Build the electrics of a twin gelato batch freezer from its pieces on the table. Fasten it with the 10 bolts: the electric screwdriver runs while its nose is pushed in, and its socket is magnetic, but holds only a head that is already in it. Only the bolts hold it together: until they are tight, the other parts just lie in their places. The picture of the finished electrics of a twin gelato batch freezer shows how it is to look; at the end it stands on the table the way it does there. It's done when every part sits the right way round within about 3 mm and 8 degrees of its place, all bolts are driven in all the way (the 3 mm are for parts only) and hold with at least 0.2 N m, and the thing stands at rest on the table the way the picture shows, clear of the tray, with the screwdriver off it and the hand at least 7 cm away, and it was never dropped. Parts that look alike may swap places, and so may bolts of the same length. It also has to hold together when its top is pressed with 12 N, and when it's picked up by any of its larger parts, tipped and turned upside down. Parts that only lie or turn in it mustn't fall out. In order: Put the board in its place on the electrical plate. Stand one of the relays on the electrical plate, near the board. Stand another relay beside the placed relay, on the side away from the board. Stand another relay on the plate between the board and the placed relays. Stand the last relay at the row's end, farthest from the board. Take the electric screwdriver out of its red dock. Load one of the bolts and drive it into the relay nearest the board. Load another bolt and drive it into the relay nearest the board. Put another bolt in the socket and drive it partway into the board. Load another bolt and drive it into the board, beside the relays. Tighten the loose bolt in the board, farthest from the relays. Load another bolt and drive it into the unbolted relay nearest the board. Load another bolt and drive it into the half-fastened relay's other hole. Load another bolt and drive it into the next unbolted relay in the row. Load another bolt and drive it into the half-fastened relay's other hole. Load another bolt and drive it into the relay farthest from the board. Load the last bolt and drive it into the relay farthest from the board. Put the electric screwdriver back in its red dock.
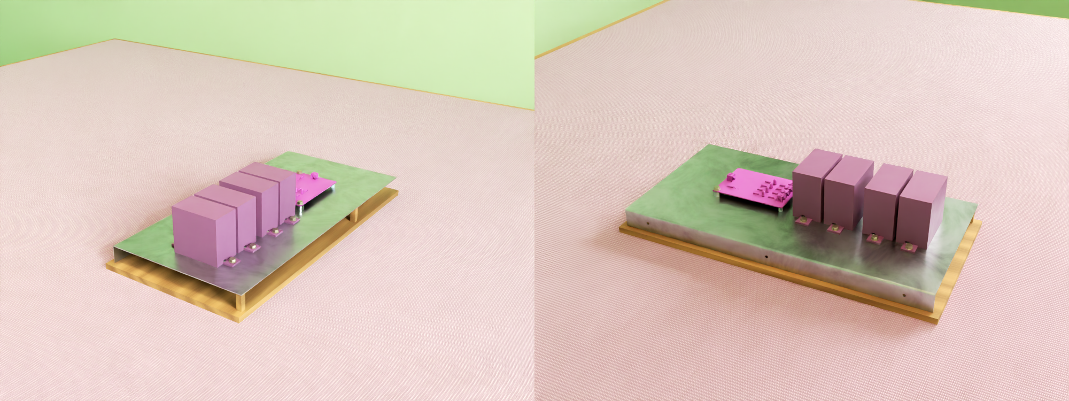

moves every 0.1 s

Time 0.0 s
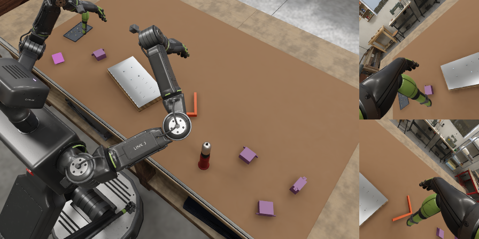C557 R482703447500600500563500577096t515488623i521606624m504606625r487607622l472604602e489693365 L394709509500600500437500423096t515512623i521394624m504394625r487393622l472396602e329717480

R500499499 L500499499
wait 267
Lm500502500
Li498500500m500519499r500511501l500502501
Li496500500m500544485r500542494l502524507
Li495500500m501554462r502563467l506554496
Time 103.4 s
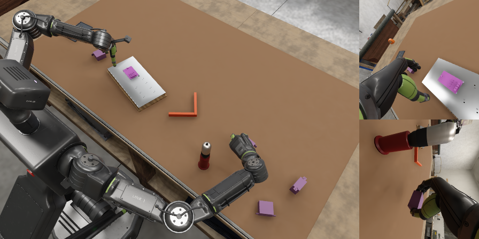C557 R555751380544574552431490572047t515513625i524575626m506576625r490543556l478542551e490719300 L410741492500600501516501401079t515500625i524407626m506406625r490460566l479461559e339682476

R478454519505506511500 L475483501499519500500
R477454519505506511500 L475483501500519500500
R476457520504506511500 L474483501500518500500
R475460521504507511500 L473483501500518500500e457503493
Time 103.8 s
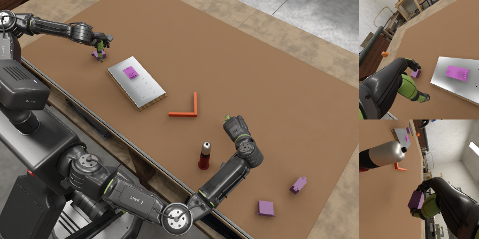C557 R545732388536577553441475577047t515513625i524575626m506576625r490543556l478542551e490715299 L400734493500600500487500401079t515500625i524407626m506406625r490460566l479461559e320683476

R473467522505508512500 L473483501500519500500
R472474523505508514500 L474482502499519500500
R471482524504508514500 L474482502499519500500
R469489525504508515500e499495497 L473483501500519500500
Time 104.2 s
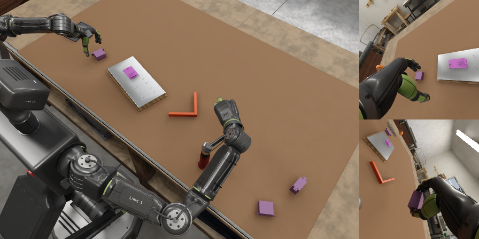C557 R533721398527580554457460581047t515513625i524575626m506576625r490543556l478542551e490714299 L389727494500600500460500408079t515500625i524407626m506406625r490460566l479461559e302687471

R466495525504509516500 L473484501500519500500
R465497526504510516500 L474483501500519500500
R465500527503510516500 L474483502500519500500
R467499528503510516500 L475483502500519500500
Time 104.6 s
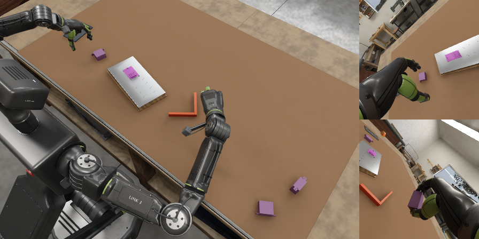C557 R518720410515582554479449583047t515513625i524575626m506575625r490543556l478542551e490713298 L378720494500600500436500423079t515500625i524407626m506406625r490460566l479461559e289693466

R468499528502510516500 L475484502500519500500
R468500527502510516500 L474484501500519500500
R468500527502510516500 L475483501500518500500
R468499527501510516500t502514498 L477484501500517500500
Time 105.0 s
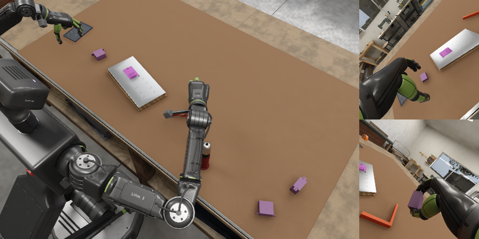C557 R503720422504583555505445583047t515513625i524575626m506575625r490543556l478542551e492714304 L367713495501600501417501444079t515500625i524407626m506406625r490460566l479461559e282698461

R468498527501510517500 L483488501500513501500
R468499527500510517500e508502526 L489492500499508501500
R468499527500510516500t501514498 L494495500500504500500
R468497527500510516500i498492499 L498497500500502500500
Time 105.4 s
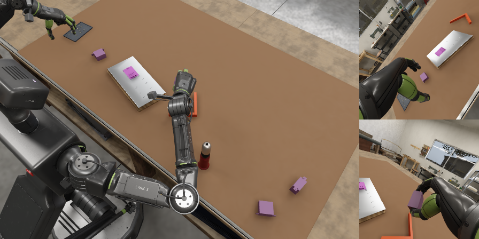C557 R489720434492583555529449581047t516513624i524575626m506575625r490543556l478542551e495716315 L362709495500600500410500456079t515500625i524407626m506406625r490460566l479461559e280699460

R469498526499510517500
R470499526498510517500 L500500499
R469503526498510516500e502505540
R468507526498510516500
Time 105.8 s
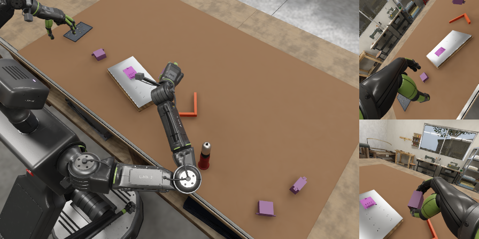C557 R475721446479581555552461576047t516514624i523575626m506575625r490543556l478542551e497718332 L361709495500600500410500457079t515500625i524407626m506406625r490460566l479461559e280699460

R468513525498509516500i500492498
R468518524497509516500t500514498
R468524525496509515500
R468529526496509515500i499492499e487517540
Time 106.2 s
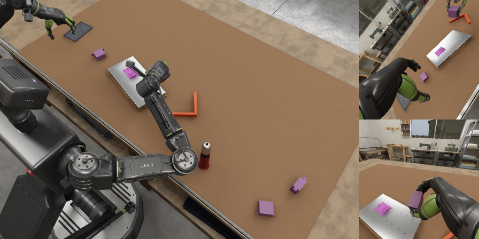C557 R460728457468577555569479569047t515513624i524575625m506575625r490543556l478542551e494725350 L361709495500600500410500457079t515500625i524407626m506406625r490460566l479461559e280699460

R471532525496508515500
R475531522497507513500
R479530517498506510500
R484528512498504508500
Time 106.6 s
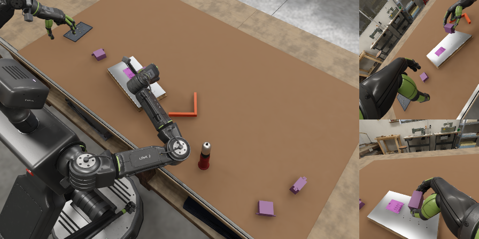C557 R449742467460573555579497562047t515513624i524575626m506575625r490543556l478542551e487733363 L361709495500600500410500457079t515500625i524407626m506406625r490460566l479461559e280699460

R489526508499503505500
R493525504e494512503
R497521502500501501500
R499516501
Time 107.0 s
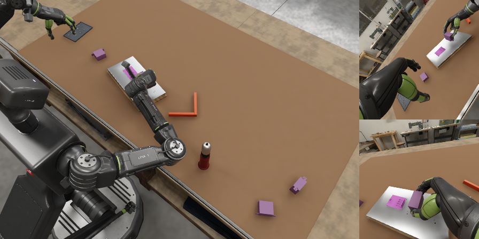C557 R445753470458572555580502559047t515513624i524575626m506575625r490543556l478542551e484739365 L361709495500600500410500457079t515500625i524407626m506406625r490460566l479461559e280699460

R500511500t501514499
R500507499
R500503499
Rm500494498
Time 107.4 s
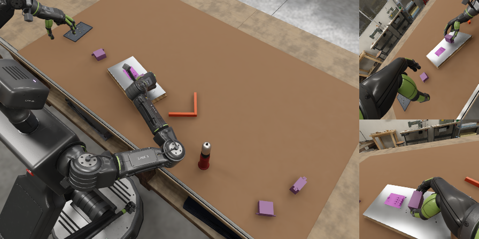C557 R445757470458572555581502559047t515513625i524575626m506575625r490543556l478542551e483741364 L361709495500600500410500457079t515500625i524407626m506406625r490460566l479461559e280699460

R500499499
hold
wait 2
Rt502514498
hold
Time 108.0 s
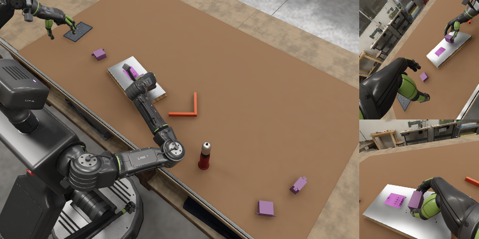C557 R445757471458572555581502559047t515513625i524575625m506575625r490543556l478542551e483741364 L361709495500600500410500457079t515500625i524407626m506406625r490460566l479461559e280699460

hold
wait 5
Rt501514499
hold
hold
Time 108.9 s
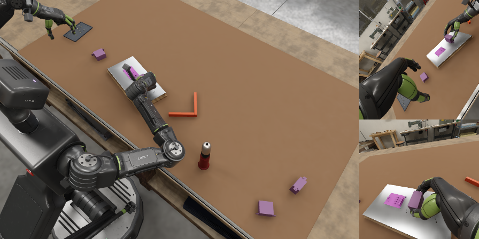C557 R445757471458572555581502559047t515513625i524575625m506575625r490543556l478542551e483741364 L361709495500600500410500457079t515500625i524407626m506406625r490460566l479461559e280699460

Rt501514498
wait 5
R500499499
R500500499
R500500500
R500501500
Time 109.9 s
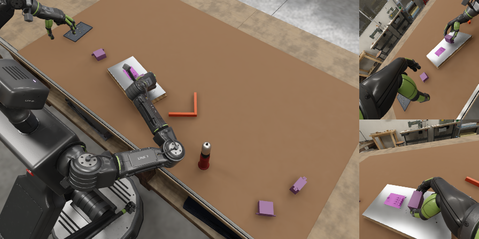C557 R445758471458572555581502559047t515513624i524575625m506575625r490543556l478542551e483742364 L361709495500600500410500457079t515500625i524407626m506406625r490460566l479461559e280699460

R499501500
R499502500501499500500
R499502501t500514499
R499503501
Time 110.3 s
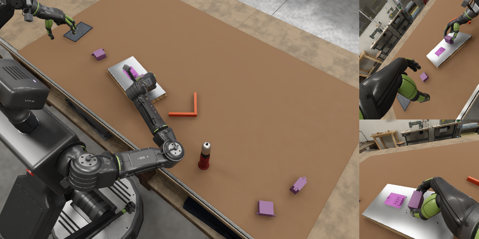C557 R445759471457571555580502560047t515513624i524575625m506575625r490543556l478542551e482742364 L361709495500600500410500457079t515500625i524407626m506406625r490460566l479461559e280699460

R499503501
R500502500i500493499
R500502500
R500502499
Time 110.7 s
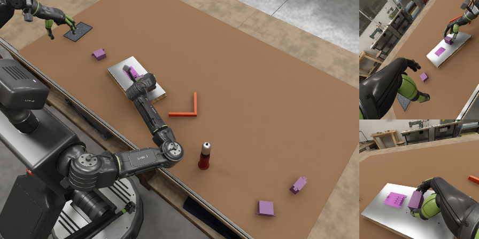C557 R444761472457572555580502560047t515513625i524574626m506575625r490543556l478542551e482743365 L361709495500600500410500457079t515500625i524407626m506406625r490460566l479461559e280699460

R500501499t502514498
R501501499
hold
R500501498m499495499
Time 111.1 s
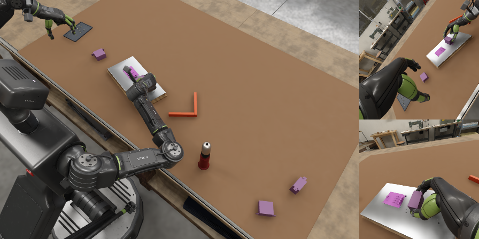C557 R444761472457571555580501560047t516513624i524574626m506575624r490543556l478542551e482744364 L361709495500600500410500457079t515500625i524407626m506406625r490460566l479461559e280699460

hold
R500501499
hold
R500499499
hold
Rt500514498
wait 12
Rm500495499
hold
hold
hold
hold
hold
hold
Rt500511499i499494499m500496499
Rt500504500i500498500m500499500
Rt500499500i500501500m500501500
Rt500497500i500503500m500503500
Rt500495500i500505500m500505500
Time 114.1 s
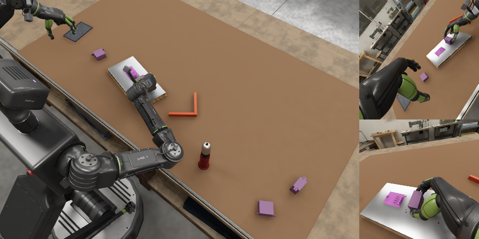C557 R444761472457571555580502560051t515511624i524577626m506577625r490543556l478542551e482744364 L361709495500600500410500457079t515500625i524407626m506406625r490460566l479461559e280699460

Rt500486499i500517499m500515500r500500503l501498502
Rt500491500i500514500r500499504l501497503
Rt500496500r500498507l500499504
Rm500502500l500499503
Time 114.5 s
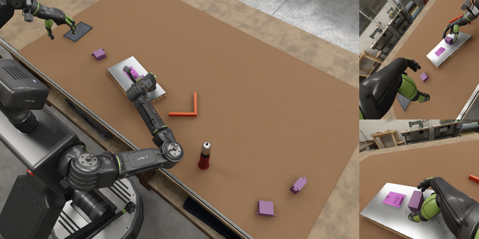C557 R444761472457571555580502560076t515501624i524592626m506591625r490541561l479539554e482744364 L361709495500600500410500457079t515500625i524407626m506406625r490460566l479461559e280699460

Ri499500500r499500503
R500498499t500501500r500500502l500500502
R500495499r500500502l500500502
R501491498
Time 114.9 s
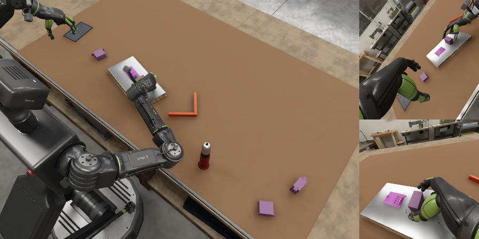C557 R444761472457571555580502560075t515502624i523592626m506591625r490541565l478539557e482744365 L361709495500600500410500457079t515500625i524407626m506406625r490460566l479461559e280699460

R502486496r500499501l500500502
R503481495
R503477495l501500502
R503477496
